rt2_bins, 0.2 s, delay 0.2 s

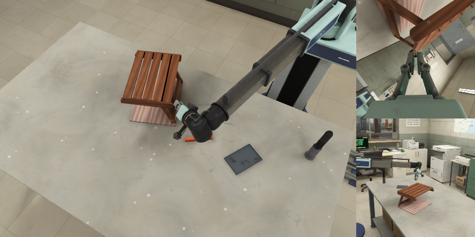R 768 -408 224, -54 -70 -46, 43 -70 57, 6. Base. Camera 1379 -60 1177, -48 -27 -83, -50 87 0

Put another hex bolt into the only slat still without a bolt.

0 128 114 130 144 169 144 255 128 128 128
